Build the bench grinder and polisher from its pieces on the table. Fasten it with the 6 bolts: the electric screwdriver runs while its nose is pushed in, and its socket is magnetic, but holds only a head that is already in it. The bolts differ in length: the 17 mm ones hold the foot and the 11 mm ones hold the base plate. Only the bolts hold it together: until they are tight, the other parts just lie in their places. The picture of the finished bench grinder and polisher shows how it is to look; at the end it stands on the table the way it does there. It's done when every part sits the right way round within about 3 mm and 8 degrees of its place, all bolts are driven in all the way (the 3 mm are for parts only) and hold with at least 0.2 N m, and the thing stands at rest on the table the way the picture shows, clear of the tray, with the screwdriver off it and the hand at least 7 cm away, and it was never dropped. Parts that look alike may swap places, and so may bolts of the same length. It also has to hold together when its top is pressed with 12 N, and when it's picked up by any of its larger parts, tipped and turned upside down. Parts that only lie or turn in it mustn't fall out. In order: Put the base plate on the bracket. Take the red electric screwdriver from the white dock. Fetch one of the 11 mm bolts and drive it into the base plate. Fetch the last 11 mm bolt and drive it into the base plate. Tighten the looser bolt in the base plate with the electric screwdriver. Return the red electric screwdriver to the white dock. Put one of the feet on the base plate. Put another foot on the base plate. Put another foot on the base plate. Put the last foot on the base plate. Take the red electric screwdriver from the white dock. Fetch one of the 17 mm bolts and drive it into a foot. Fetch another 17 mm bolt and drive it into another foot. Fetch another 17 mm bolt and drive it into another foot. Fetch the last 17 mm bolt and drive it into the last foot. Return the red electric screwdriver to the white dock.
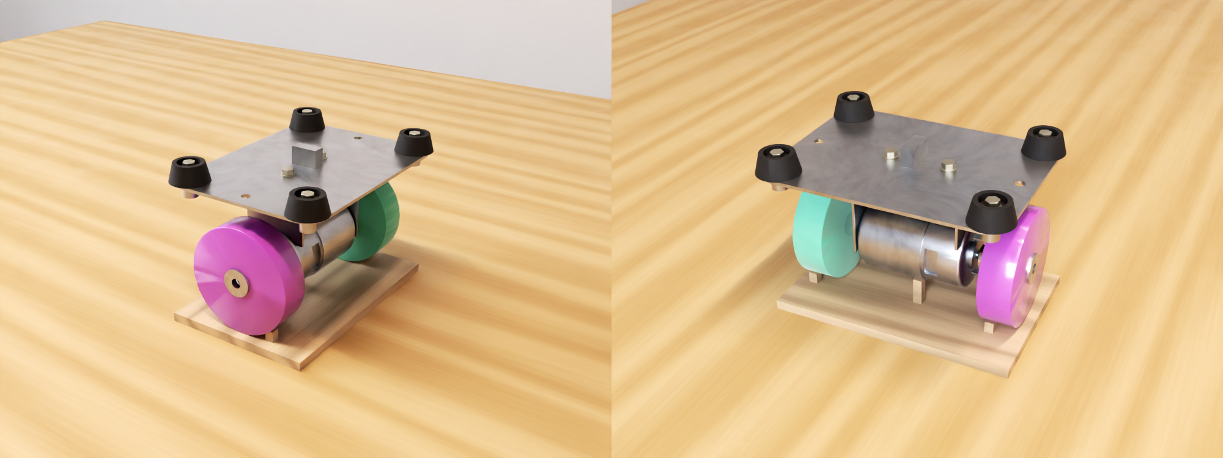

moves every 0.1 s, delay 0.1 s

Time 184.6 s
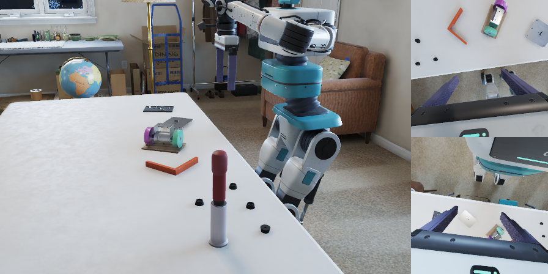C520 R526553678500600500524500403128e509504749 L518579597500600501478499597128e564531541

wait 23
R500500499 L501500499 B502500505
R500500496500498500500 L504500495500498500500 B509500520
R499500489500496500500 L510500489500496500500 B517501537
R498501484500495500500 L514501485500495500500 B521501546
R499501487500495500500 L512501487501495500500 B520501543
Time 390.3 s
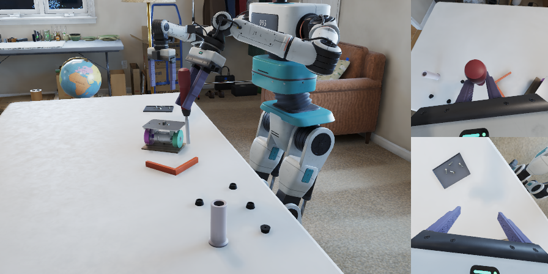C520 R454603698500600500579500439111e494552759 L482580529455585473447499585030e582544532

L516498450499492501500
L516497450499492501500
L515498451499491500500
L515497451499491500500
L514498452498492501500
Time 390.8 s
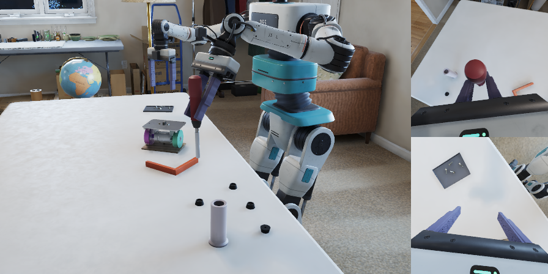C520 R454603698500600500579500439111e494552759 L490580504459585466435500576030e590542530

L515497452498492501500
L516497451499492501500
L515497450499492501500
L515499449498492501500e493495500
L514498451498492501500
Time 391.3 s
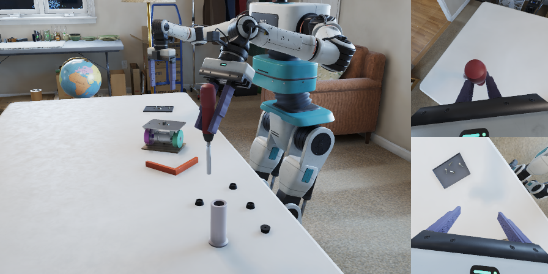C520 R454603698500600500579500439111e494552759 L498579473464584458424500565030e590541530

L513496455499492501500
L510499465499494501500
L507504475498496500500
L503505485498497500500
L500504494
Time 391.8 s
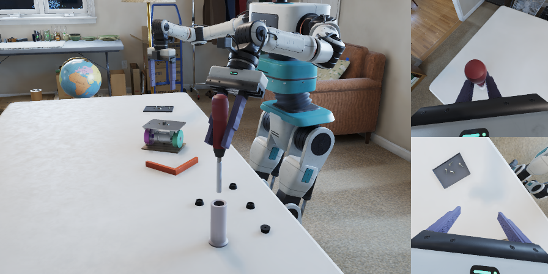C520 R454603698500600500579500439111e494552759 L504580453469583453417500555030e583539531

hold
hold
hold
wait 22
L500499500
L500503500
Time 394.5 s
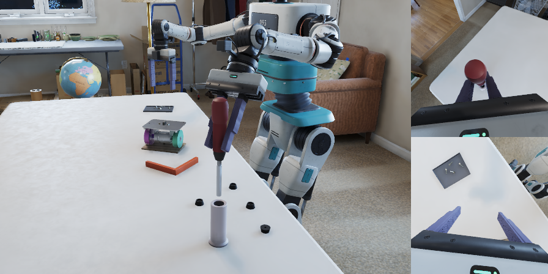C520 R454603698500600500579500439111e494552759 L504581452469582453416500555030e582539532

L500509500
L501517500
L501522500
L501525500
L501526500
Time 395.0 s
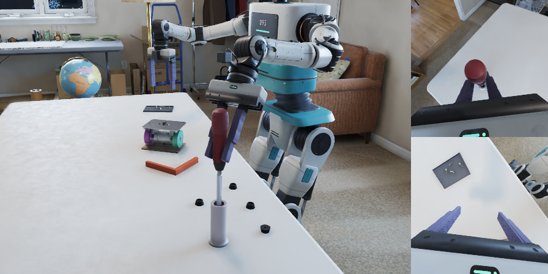C520 R454603698500600500579500439111e494552759 L504587452469582453416500555030e582542532

L500527500
L500527501
L500525501
L501522501
L501516501e500503500
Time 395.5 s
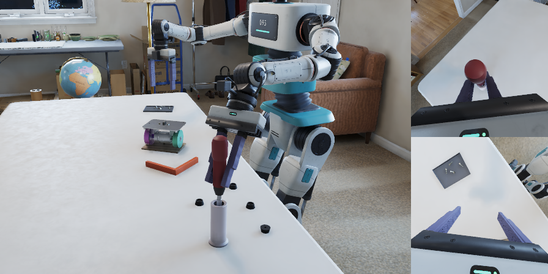C520 R454603698500600500579500439111e494552759 L504604451469582453416500555030e582548533

L500511501
L501507501
L500505501
L500502500
L500501500
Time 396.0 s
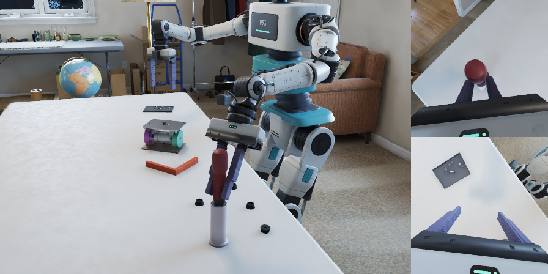C520 R454603698500600500579500439111e494552759 L504611452469582453416500555030e582550533

hold
hold
hold
L500499500500500500500
L500500500500500500528
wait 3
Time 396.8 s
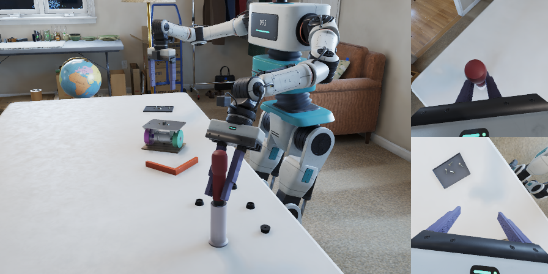C520 R454603698500600500579500439111e494552759 L504611452469582453416499555030e582550534

hold
hold
hold
L503499504
L506497509
L509495514
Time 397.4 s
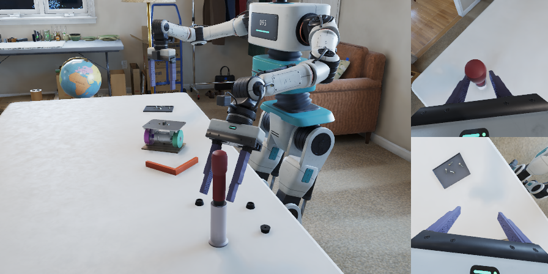C520 R454603698500600500579500439111e494552759 L504611452469582453416500555058e583550533

L511493518
L513492521
L514492522
L513493521
L511494519
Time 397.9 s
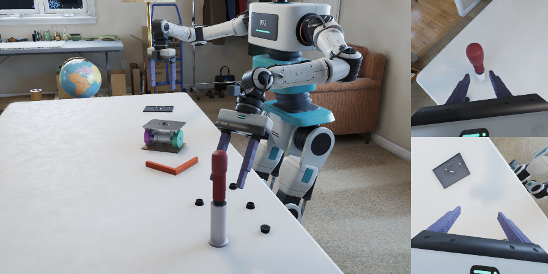C520 R454603698500600500579500439111e494552759 L510608461469582452416500555058e598548530

L508496513
L504497507
L502499504
hold
hold
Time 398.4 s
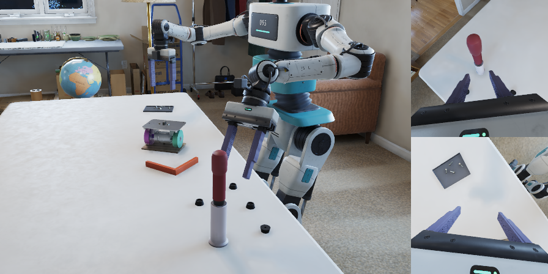C520 R454603698500600500579500439111e494552759 L515605468468582452416500555058e605546530

hold
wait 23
L503503499501499500495
L509510497502498499500
L517518495504497498489
L525525494505496497500
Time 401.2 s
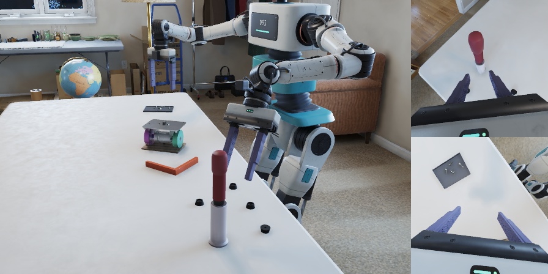C520 R454603698500600500579500439111e494552759 L517607468470583454416499554058e606546530

L529529493506495497484
L529531493506495497500
L527530494506496497500
L522528496505496497500
L515524497503497498500
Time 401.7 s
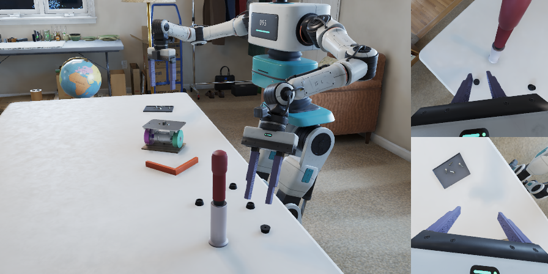C520 R454603698500600500579500439111e494552759 L531623464478589461411499546042e608548530

L507520499
L503514500
L501508500
L500504500
hold
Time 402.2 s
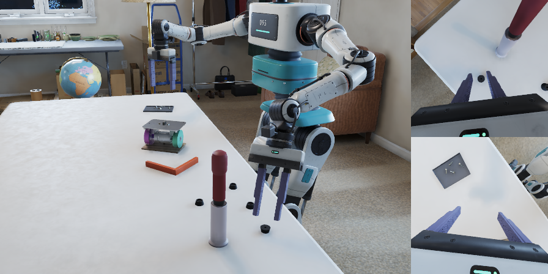C520 R454603698500600500579500439111e494552759 L536632463481591463410499544042e608551531

hold
hold
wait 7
L500503500
L499507501e497499499
L498511501
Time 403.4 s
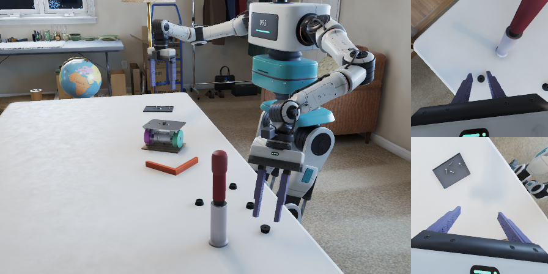C520 R454603698500600500579500439111e494552759 L536634464481591463410499544042e607551531

L498512500
L499513501
L500511500
L500507500
L499504501
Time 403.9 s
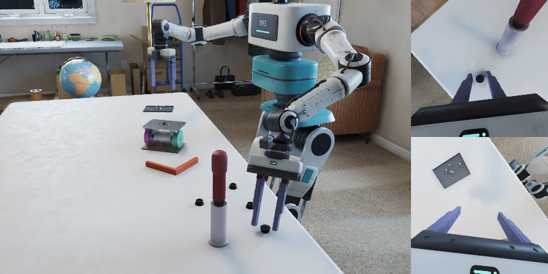C520 R454603698500600500579500439111e494552759 L535640464481591463410499544042e605553531

hold
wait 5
L500500500500500500460
L500500500500500500460
L500500500500500500460
L500500500500500500466
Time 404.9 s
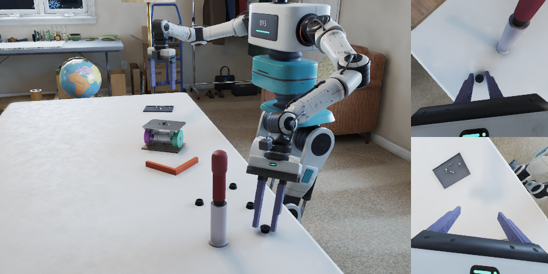C520 R454603698500600500579500439111e494552759 L535640464481591463410499544025e605553531

hold
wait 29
R503498495497502498483 L500496500
R507493486491505495500 L500489501501499500500
R512488476485508492466 L498482507503499501500
R517484467481511489500 L495478517506498502500
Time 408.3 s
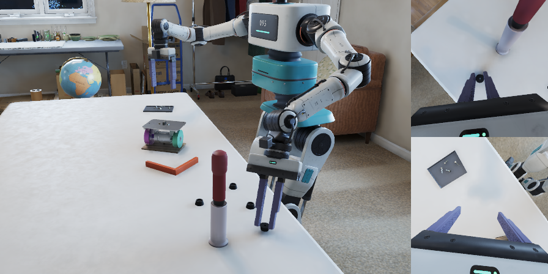C520 R455602695504600493577493436101e495552759 L535638464481591463410499543024e605553531

R520480461478513486481 L492479528509497502500
R521478460476513485500 L488484538513496503500
R521476460476512484483 L486486544515495505500
R522475459477512482500 L486486548516494505500
R521475459478511480500 L486487548516494505500
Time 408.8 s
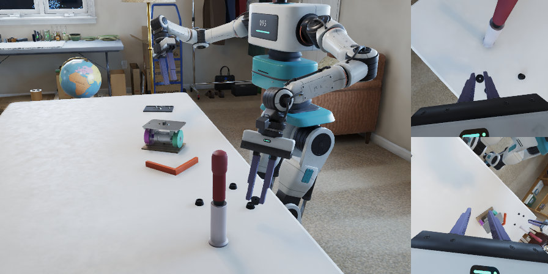C520 R465591674521585451553448433043e498556761 L530628481478595479408486536024e610548530

R520474460478510479500 L484487547517495505500
R520474461478509479500 L484487546517495505500
R521473462479507479500e508519498 L484487547516494505500
R520476464481506480503 L484486547516494504500e501497499
R517482466485505484500 L483485547517495503500
